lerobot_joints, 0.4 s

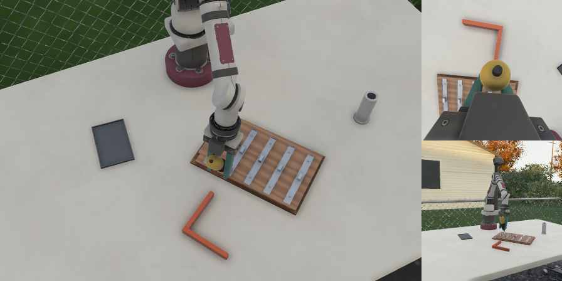R joints 12 35 94 -22 51 34, 447 -117 125, 10 -12 -99, -81 -59 -1, 33. Camera 942 -367 1071, -51 23 -83, 42 91 0
{"j1.pos": 11.7, "j2.pos": 35.0, "j3.pos": 94.3, "j4.pos": -21.6, "j5.pos": 51.3, "j6.pos": 34.5, "grip.pos": 41}

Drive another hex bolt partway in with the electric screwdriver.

{"j1.pos": 11.8, "j2.pos": 34.8, "j3.pos": 94.5, "j4.pos": -21.6, "j5.pos": 51.2, "j6.pos": 34.5, "grip.pos": 0}
